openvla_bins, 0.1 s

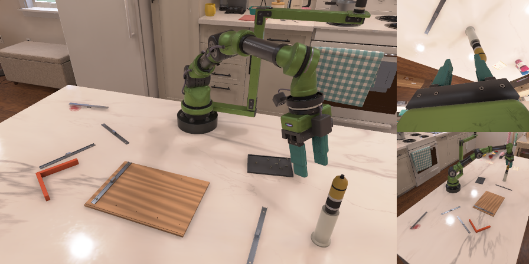R 239 69 613, 21 92 33, 85 -34 41, 52. Camera 632, -1 -84 -54

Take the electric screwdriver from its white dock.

142 128 125 119 122 123 141
